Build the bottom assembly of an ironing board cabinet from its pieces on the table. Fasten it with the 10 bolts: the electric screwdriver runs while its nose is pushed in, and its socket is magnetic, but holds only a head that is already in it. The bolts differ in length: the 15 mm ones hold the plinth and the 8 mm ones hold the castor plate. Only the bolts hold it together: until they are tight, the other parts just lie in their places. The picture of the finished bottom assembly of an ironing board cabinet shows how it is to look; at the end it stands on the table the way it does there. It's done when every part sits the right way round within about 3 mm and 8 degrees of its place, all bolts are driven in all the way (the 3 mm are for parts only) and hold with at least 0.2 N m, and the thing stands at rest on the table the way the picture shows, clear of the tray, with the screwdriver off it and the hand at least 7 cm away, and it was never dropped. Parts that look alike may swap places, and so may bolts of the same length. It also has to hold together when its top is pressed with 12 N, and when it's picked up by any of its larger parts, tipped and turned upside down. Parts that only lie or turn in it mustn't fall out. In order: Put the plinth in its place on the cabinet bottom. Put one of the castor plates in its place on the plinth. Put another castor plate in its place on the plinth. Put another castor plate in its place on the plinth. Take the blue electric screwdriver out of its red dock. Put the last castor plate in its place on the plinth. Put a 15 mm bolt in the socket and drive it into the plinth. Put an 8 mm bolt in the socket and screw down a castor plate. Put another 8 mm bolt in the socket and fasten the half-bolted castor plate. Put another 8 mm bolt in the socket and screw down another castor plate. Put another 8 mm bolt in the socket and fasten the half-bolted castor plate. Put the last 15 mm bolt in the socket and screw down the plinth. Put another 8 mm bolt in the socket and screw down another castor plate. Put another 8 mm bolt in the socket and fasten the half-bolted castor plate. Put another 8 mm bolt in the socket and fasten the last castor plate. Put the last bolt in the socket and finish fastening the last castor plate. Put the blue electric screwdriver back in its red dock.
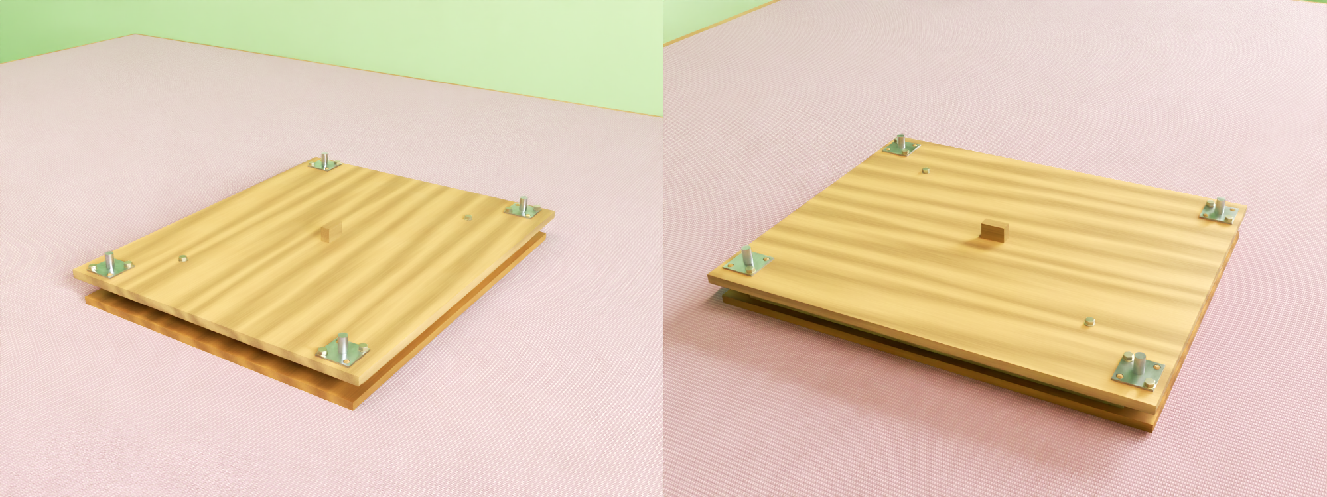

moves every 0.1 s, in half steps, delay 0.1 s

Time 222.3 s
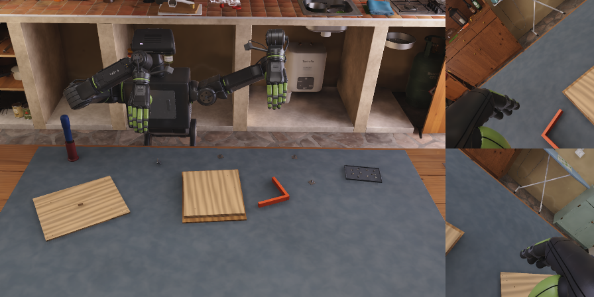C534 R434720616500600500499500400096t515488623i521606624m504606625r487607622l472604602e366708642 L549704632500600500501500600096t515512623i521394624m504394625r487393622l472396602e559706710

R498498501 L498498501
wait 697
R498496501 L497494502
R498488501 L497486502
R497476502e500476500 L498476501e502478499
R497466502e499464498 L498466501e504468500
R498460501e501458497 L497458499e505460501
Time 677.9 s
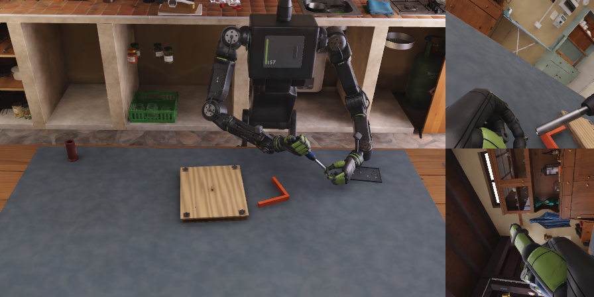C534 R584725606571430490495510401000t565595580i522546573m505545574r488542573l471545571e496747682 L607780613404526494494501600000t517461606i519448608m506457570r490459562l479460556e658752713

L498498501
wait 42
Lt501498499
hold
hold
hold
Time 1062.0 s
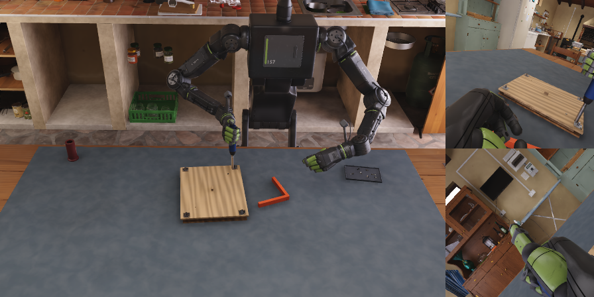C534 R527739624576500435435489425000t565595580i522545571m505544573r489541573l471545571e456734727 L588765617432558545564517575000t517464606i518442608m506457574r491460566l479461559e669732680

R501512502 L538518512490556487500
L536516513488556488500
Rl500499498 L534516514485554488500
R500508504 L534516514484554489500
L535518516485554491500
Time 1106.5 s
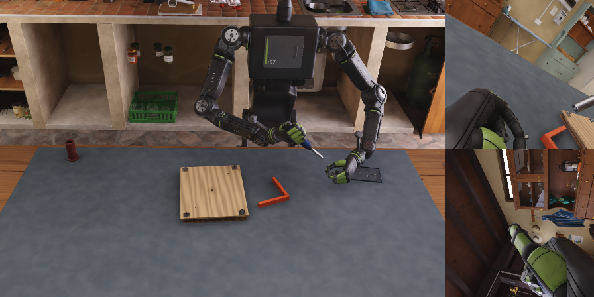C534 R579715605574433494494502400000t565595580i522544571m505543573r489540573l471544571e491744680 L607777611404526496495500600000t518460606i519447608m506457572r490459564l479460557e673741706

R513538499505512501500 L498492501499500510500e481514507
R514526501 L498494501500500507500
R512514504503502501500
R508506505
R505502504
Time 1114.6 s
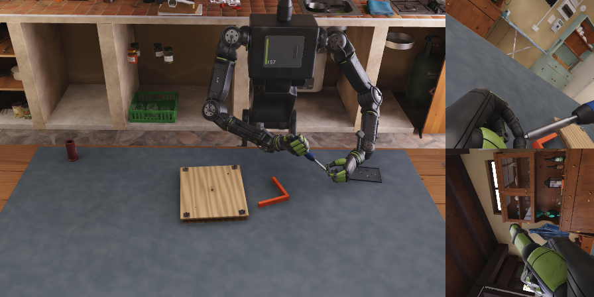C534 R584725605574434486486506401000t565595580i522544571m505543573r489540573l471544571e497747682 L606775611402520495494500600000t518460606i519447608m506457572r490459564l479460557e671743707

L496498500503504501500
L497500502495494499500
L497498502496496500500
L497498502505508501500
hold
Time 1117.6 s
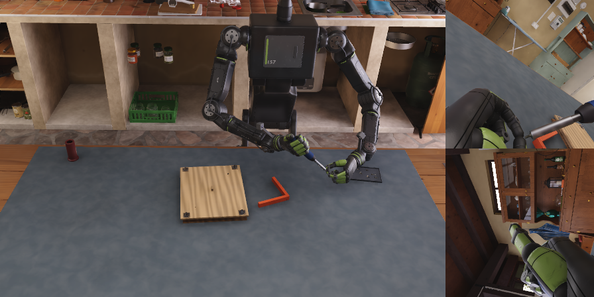C534 R584725604574434486486505401000t565595580i522544571m505543573r489541573l471544571e497747682 L607776611402520496496499600000t518461606i519447608m506457572r490459564l479460557e671743706

L499500503
Lt500499500
hold
hold
hold
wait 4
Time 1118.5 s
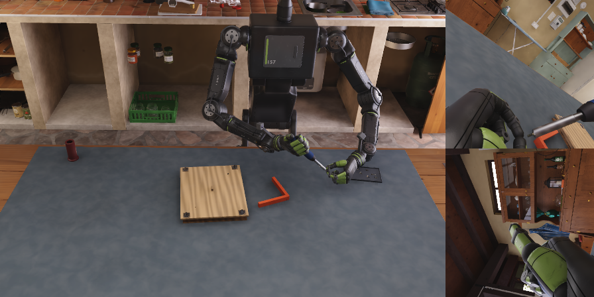C534 R584725604574434486486506401000t565595580i522544571m505543573r489541573l471544571e497747682 L607776611402520496496499600000t518460606i519448608m506457572r490459564l479460557e671743706

hold
hold
hold
hold
hold
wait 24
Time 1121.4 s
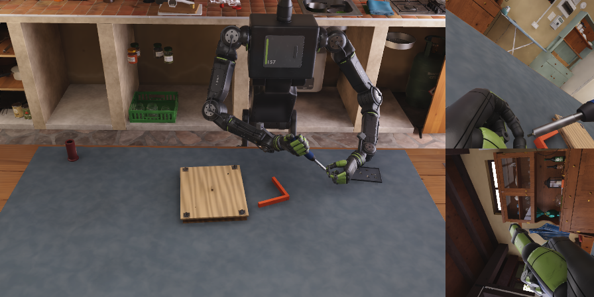C534 R584725604574434486486506401000t565595580i522544571m505543573r489541573l471544571e497747682 L607776611402520497496499600000t518460606i519448608m506457572r490459564l479460557e671743706

hold
hold
hold
hold
hold
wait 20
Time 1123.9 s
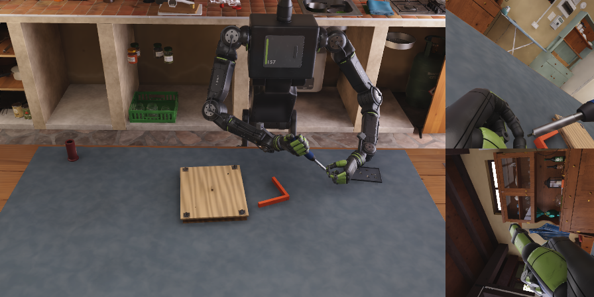C534 R584725604574434486486506401000t565595580i522544571m505543572r489541573l471544571e497747682 L607776611402520497496499600000t518460606i519448608m506457572r490459564l479460557e671743706

hold
hold
hold
hold
hold
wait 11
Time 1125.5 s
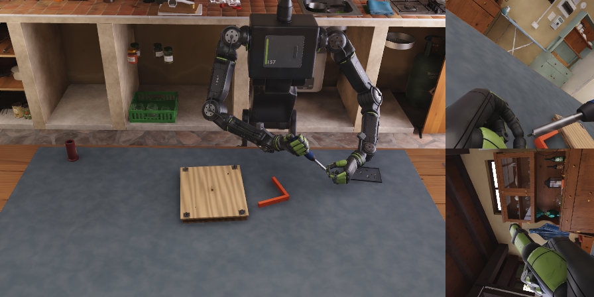C534 R584725604574434486486506401000t565595580i522544571m505543572r489541573l471544571e497747682 L607776611402520497496499600000t518460606i519448608m506457572r490459564l479460557e671743706

hold
hold
hold
hold
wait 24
R495494503
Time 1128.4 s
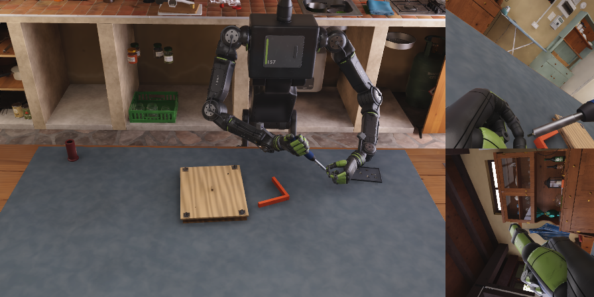C534 R584725604574434486486506401000t565595580i522544571m505543572r489541573l471544571e497747682 L607776611402520496496499600000t518460606i519448608m506457572r490459564l479460557e671743706

R489490502
R479488504501502502500
R469486507502506503500
R453486515503510505500
R439486519504514510500
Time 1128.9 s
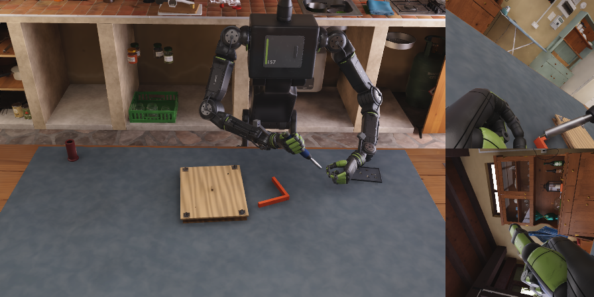C534 R577722606575436482482507402000t565595580i522544571m505543572r489541573l471544571e491748687 L607776611402520497496499600000t518460606i519448608m506457572r490459564l479460557e671743706

R427488523506518513500
R421490525506520513500e457510568
R420492526506522513500
R420494523507524515500
R423494524507524515500
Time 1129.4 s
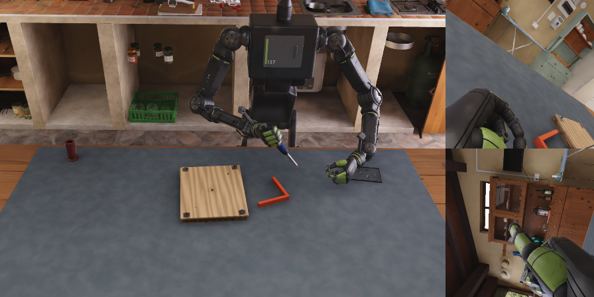C534 R557721611578448464462508408000t565595580i522544571m505543572r489541573l471544571e481751707 L607776611402520497496499600000t518460606i519448608m506457572r490459564l479460557e671743706

R423492524507522515500e484504573
R423492524507522515500
R422494522507524515500
R423496519507524515500 L496498500t500501500i500499500m500499501r500500501l500500501
R423496516507524515500 L489500502t500502500i499497500m500500502r500500502
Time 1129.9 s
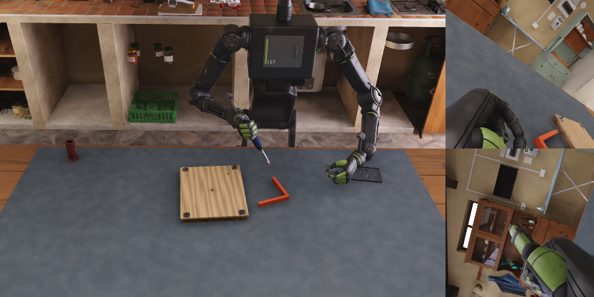C534 R536721616574462445443507418000t565595580i522544571m505543572r489541573l471544571e475749725 L607776611402520497496499600000t518460606i519447608m506457572r490459564l479460558e670743706

R423496516507524515500 L474498504496502498500t500503500i499495500m500500502l500500502
R422496517507522515500 L456496505495506496500m500500502
R421498516507522515500 L437492504494508494500
R422500515507524515500 L420488504491508494500r500501501
R421500513507524515500 L407486505490510492500e482506474
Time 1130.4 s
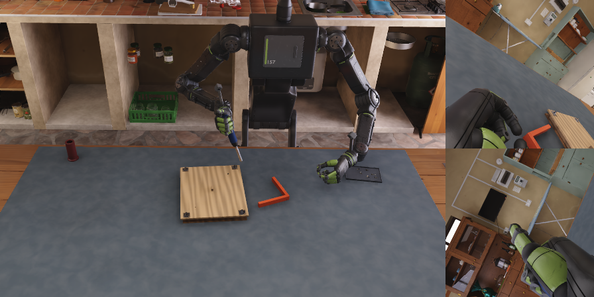C534 R514721620565476428426503433000t565595580i522544571m505543572r489541573l471544571e462739733 L593776612403523501501503600000t518463606i518442608m506457574r490460566l478460559e666745703

R420500511507524515500 L401482507490510492500
R421500509508524514500 L401482507490510492500
R422502510507524515500 L401482507490510492500
R422506510507524515500 L401482507490512492500
R423512507508524516500 L401482507490512492500e473488441
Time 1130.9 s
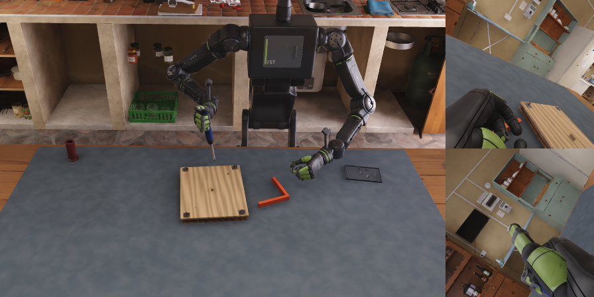C534 R492723622550489414413495450000t565595580i522544571m505543572r489541573l471544571e453728740 L566772614405531508512512599000t518463606i518442608m506457574r490460566l478460560e659746693

R428518504507522515500 L403484506490510492500
R434524503507522515500e491482508 L403484506490510492500
R448532504506518510500 L404484507492510491500
R464534503505512509500 L410482506492510491500
R480530503503508505500 L425486504491508494500
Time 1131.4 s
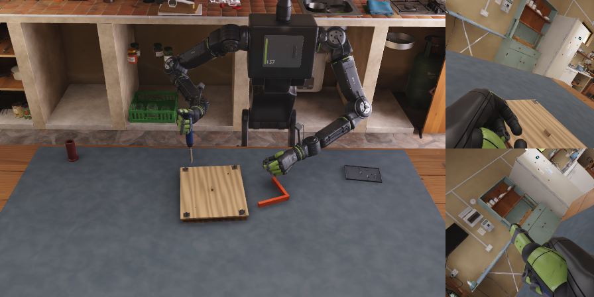C534 R476731622536498407407488464000t565595580i522544571m505543572r489541573l471544571e452725742 L542768615409538514522518596000t518463606i518442608m506457574r490460566l479460560e651742679

R490524504502506503500 L439488504492506495500
R498514504 L461492505495504496500
R501506502 L477492505
R504500502503500501500 L492496502499502498500
hold
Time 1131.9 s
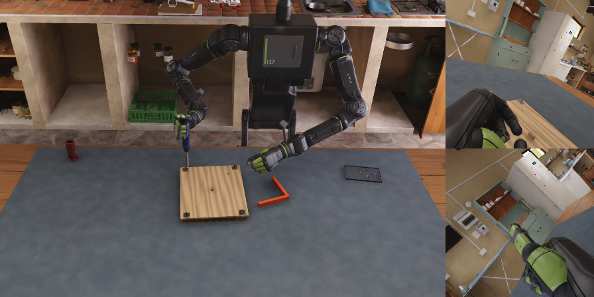C534 R473736622533500406406487467000t565595580i522544571m505543572r489541573l471544571e454727743 L529767616411543516527522594000t518463606i518442608m506457574r490460566l479460560e643736667

hold
hold
hold
hold
hold
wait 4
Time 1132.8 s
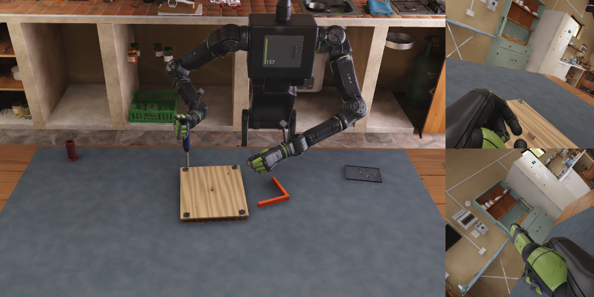C534 R473736622533501406406487467000t565595580i522544571m505543572r489541573l471544571e454727743 L529767616411543516528522594000t518463606i518442608m506457574r490460566l479460560e643736667

hold
hold
hold
hold
hold
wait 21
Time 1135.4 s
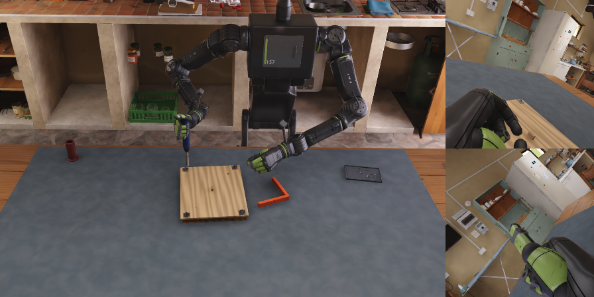C534 R473736622533501406406487467000t565595580i522544571m505543572r489541573l471544571e454727743 L529767616411543516528522594000t518463606i518442608m506457574r490460566l479460560e643736667

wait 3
R500498500503500501500
R501500497505500501500
R502500496505500501500
R503500498
R502502499503500501500
R500502500
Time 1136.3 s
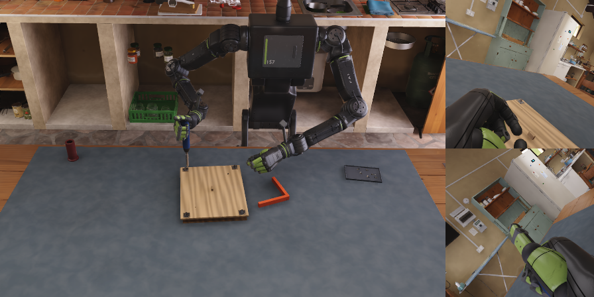C534 R473737621533503406406487467000t565595580i522544570m505543572r489541573l471544571e453727742 L529767616411543516528522594000t518463606i518442608m506457574r490460566l479460560e643736667

R500500500
R501500502
R501500502
R499500503
hold
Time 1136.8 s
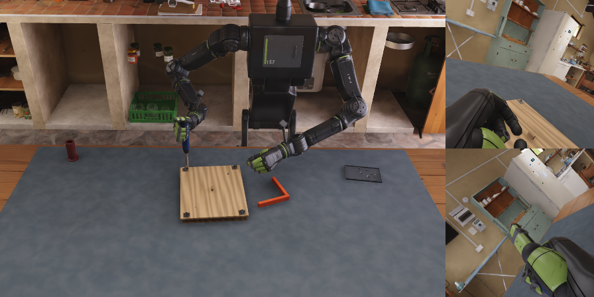C534 R473738621533503406406487467000t565595580i522545570m505543572r489541573l471544571e453727742 L529767616411543516528522594000t518463606i518442608m506457574r490460566l479460560e643736667

R501498502
R504498502
R504498502
hold
R501496502
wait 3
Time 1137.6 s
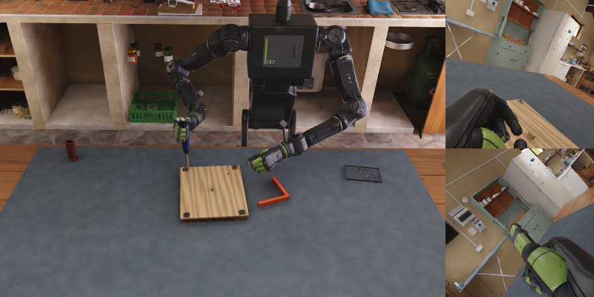C534 R473739621533503406406487467000t565595580i522545570m505543572r489541573l471544571e454728742 L529767616411543516528522594000t518463606i518442608m506457574r490460566l479460560e643736667

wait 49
L503500501
L507502500
R502498503 L513504499
L522508501499500498500
R501500502 L536510501499502494500
L550510502498504489500
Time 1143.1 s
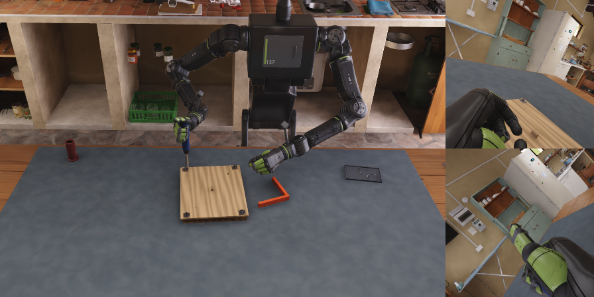C534 R473739621533503406406487467000t565595580i522545570m505543572r489541573l471544571e454728742 L532769616412544516528522593000t518463606i518442608m506457574r490460566l479460560e646737670

R503498501 L567510506498504485500
R504500502 L579510510497506483500
L587512512496508482500
R502502503 L588512517496510479500e567444494
R501506502 L590510517495508477500
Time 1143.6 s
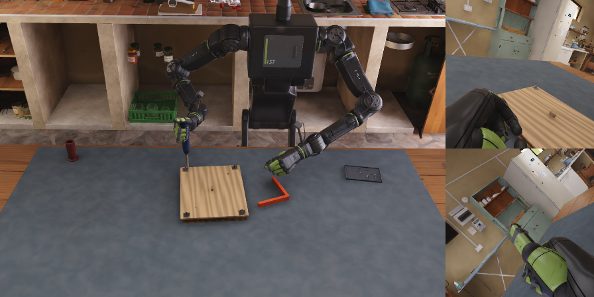C534 R473739621533504406406487467000t565595580i522545570m505543572r489541573l471544571e454728742 L552773618420557519536520591000t518463606i518442608m506457574r490460566l479460560e663726668

R499508503m500500495 L592510516494508475500
R501510502 L590512517494510478500
R501510502 L589510516494510478500
L590512517494508478500
R500508504 L588510514493508476500
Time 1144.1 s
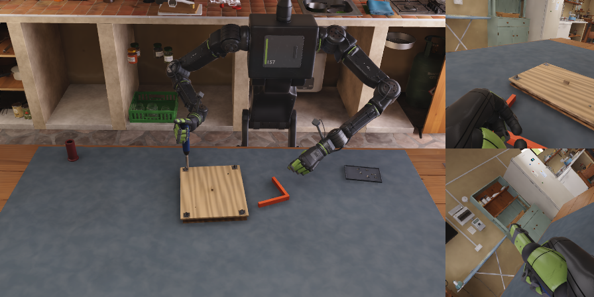C534 R473740621533504406407487467000t565595580i522545570m505543572r489541573l471544571e454728742 L578777622436574521547516587000t518463606i518442608m506457574r490460566l479460560e678713672

L588514517493510476500
R501508502 L589514516492510479500
Ri500500496 L589514518492508479500
R499508503 L589514518491508477500
L589514516489508478500
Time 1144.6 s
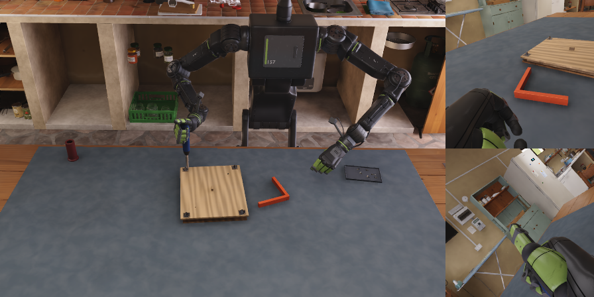C534 R473741621533504406407487467000t565595580i522545570m505543572r489541573l471544571e454728742 L603781626454587518556512582000t518463606i518442608m506457574r490460566l479460560e688707682

L591514515490508480500
L590514517492508479500e526476538
R499508503 L590514517489508478500
L589514516487508480500
R499510503 L589514516489510478500
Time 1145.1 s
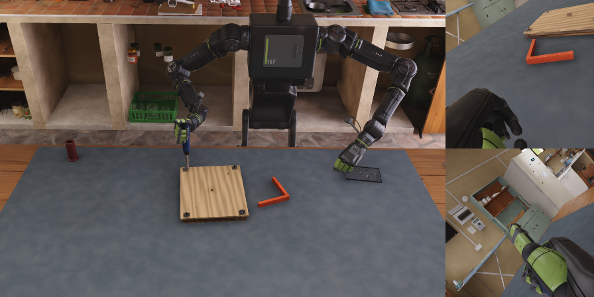C534 R473741621533504406407487467000t565595580i522545570m505543572r489541573l471544571e454728742 L626785629471595513563509577000t518463606i518442608m506457574r490460566l479460560e694702691

L587514515490508480500
L580514516489508481500
L569516514490506483500
L555516509493504488500
R498510501 L535514507495504491500
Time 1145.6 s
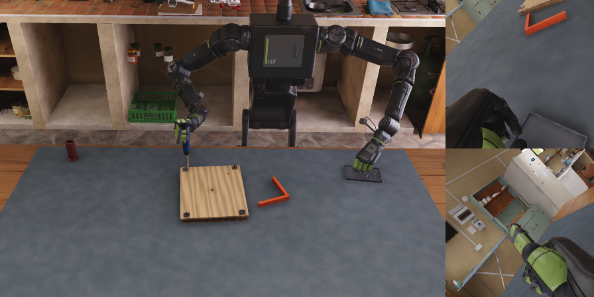C534 R473741621533504406407487467000t565595580i522545570m505543572r489541573l471544571e454728742 L651791633490599503570505571000t518463606i518442608m506457574r490460566l479460560e699699702

L522512505
L511508503498500497500
L503504501
L498502501
hold
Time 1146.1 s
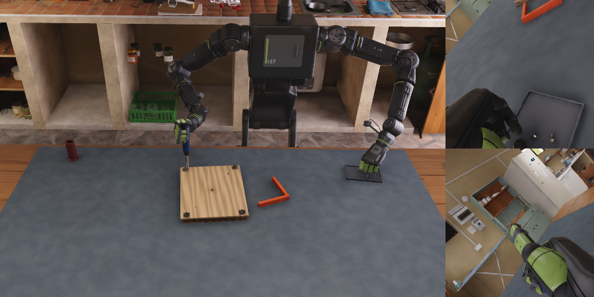C534 R473741621533504406407487467000t565595580i522545570m505543572r489541573l471544571e455729742 L656793634494600501571504570000t518463606i518442608m506457574r490460566l479460560e699699702

hold
hold
hold
R499510503
hold
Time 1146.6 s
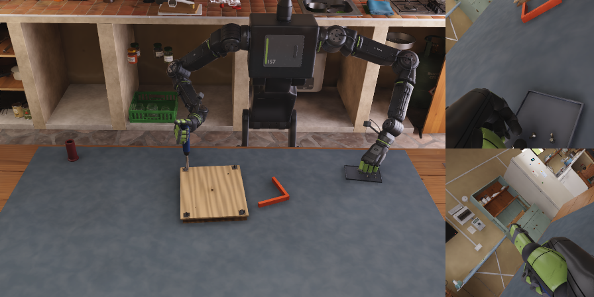C534 R473741621533504406407487467000t565595580i522544570m505543572r489540573l471544571e455729742 L655794634494600501571504570000t518463606i518442608m506457574r490460566l479460560e699699702

Ri500500496
hold
hold
hold
hold
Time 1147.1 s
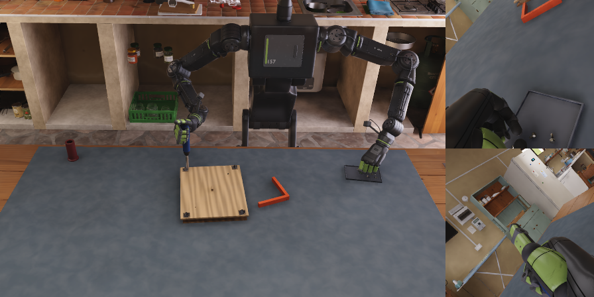C534 R473741621533505406407487467000t565595580i522544570m505543572r489540573l471544571e455729742 L655794634494600501571504570000t518463606i518442608m506457574r490460566l479460560e699699702

hold
hold
hold
hold
R498506501
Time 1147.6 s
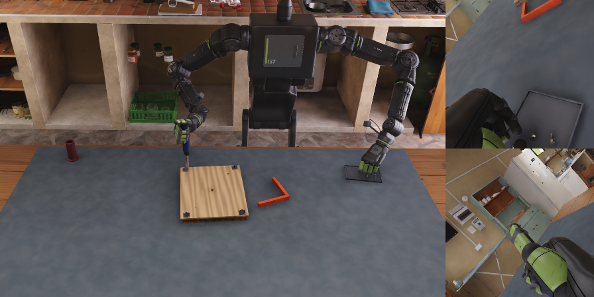C534 R473741621533505406407487467000t565595580i522544570m505543572r489540573l471544571e455729742 L655794634494600501571504570000t518463606i518442608m506457574r490460566l479460560e699699702

R498504501
R499500503
R499496503
R498490501
R498484501
